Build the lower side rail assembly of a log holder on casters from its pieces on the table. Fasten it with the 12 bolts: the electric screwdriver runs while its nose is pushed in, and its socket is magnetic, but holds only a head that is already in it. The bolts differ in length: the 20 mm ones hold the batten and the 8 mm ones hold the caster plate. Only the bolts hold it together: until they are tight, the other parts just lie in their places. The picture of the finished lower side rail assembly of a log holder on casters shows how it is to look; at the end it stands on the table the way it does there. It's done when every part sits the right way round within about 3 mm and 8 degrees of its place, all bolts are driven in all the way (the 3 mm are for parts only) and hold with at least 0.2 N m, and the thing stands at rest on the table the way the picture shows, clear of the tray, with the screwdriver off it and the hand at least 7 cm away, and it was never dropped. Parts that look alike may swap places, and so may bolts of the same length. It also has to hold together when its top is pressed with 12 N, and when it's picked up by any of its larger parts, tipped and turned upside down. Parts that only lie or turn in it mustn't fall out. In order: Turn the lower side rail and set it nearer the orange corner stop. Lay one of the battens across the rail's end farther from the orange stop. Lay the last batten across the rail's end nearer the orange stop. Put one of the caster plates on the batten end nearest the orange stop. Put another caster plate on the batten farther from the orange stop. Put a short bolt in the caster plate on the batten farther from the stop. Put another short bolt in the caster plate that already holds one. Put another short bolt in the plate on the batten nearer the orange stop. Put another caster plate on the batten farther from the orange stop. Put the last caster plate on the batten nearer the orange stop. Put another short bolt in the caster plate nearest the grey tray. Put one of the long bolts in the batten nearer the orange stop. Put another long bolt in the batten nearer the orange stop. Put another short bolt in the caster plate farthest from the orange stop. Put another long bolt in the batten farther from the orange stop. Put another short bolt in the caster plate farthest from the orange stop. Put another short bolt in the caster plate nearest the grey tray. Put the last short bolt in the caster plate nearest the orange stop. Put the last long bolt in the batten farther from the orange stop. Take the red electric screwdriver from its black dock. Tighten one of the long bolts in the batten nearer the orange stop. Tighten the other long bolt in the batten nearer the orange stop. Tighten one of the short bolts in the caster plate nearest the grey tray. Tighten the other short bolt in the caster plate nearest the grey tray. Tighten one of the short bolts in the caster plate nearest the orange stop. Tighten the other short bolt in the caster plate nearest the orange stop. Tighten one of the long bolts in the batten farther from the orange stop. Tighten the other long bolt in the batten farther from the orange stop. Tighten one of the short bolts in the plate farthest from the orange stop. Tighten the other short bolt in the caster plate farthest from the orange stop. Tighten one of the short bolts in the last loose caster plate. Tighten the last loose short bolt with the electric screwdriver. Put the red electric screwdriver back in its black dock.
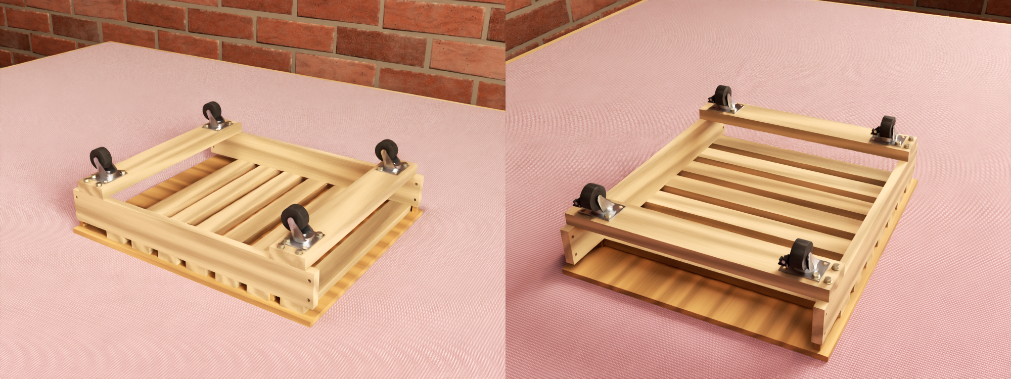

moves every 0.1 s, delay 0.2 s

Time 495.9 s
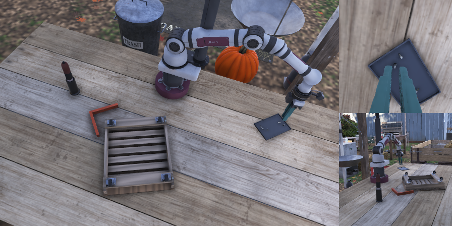C556 R649735408499599489478489403011

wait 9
R500502500500499500500
R500507500500498500500
R500512499500498500500
R499516499500497500500
R499516499500497500500
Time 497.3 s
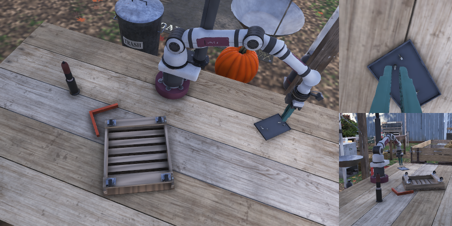C556 R649737407499599489480489403011

R500513499
R501508499
R502504499
R502502499
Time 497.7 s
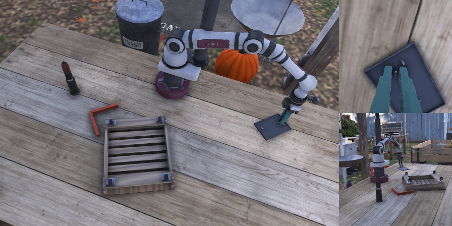C556 R649743407499599489483489402011

R501501499
hold
hold
hold
